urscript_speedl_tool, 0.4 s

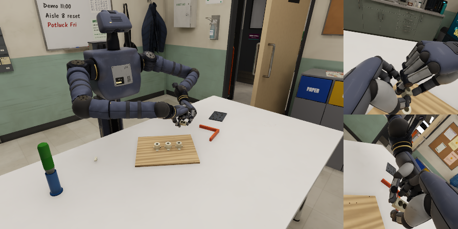R 46 472 970, 29 90 33, 46 -44 77, 19, tips 15 23 124, 15 70 125, 6 44 74, -10 40 66, -21 39 60. L 62 478 973, -36 65 -67, -84 8 53, 19, tips 15 -23 124, 15 -68 125, 7 -45 63, -10 -43 56, -22 -42 51. Camera 624, 0 41 91, 100 0 0

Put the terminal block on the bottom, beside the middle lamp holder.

speedl(in_tool([0.001, 0.001, 0.001, 0.00, 0.00, 0.00]), a=5) # right
rq_move(230) # right
set_thumb([0.000, 0.018, 0.000]) # right
set_index([0.001, -0.015, 0.000]) # right
set_middle([0.000, 0.000, 0.000]) # right
set_ring([0.000, 0.000, 0.000]) # right
set_little([0.000, 0.000, 0.000]) # right
speedl(in_tool([0.000, 0.000, 0.000, 0.00, 0.00, 0.00]), a=5) # left
rq_move(246) # left
set_thumb([0.000, 0.000, 0.000]) # left
set_index([0.000, 0.000, 0.000]) # left
set_middle([0.000, 0.000, 0.000]) # left
set_ring([0.000, 0.000, 0.000]) # left
set_little([0.000, 0.000, 0.000]) # left
